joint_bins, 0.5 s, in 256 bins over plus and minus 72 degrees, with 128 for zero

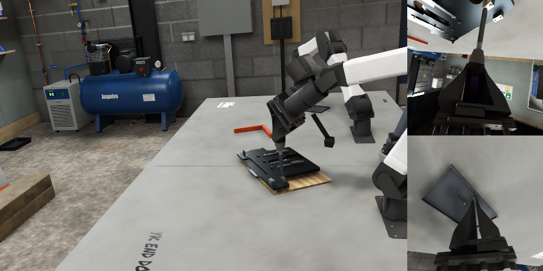R joints -61 42 71 67 89 -3, 256 -649 19, 1 0 -100, 84 54 1, 6. L joints 27 -27 131 24 90 0, 345 152 156, 70 -37 -61, 46 89 0, 30. Camera 276 1222 540, 25 -91 -32, -97 -23 -10

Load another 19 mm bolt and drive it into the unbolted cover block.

126 126 128 129 129 148 10 128 128 128 128 128 128 65
